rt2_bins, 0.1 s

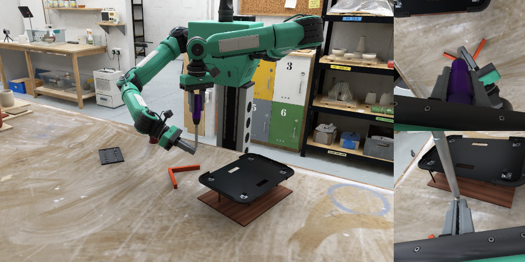R 614 151 125, -23 86 -45, 97 26 0, 2. L 610 164 295, 0 0 -100, 87 -50 0, 29. Base. Camera 1541 709 650, -80 -47 -38, -51 86 1

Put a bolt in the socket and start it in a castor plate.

0 128 128 128 128 128 128 246 128 128 127 128 128 127 212 128 128 128
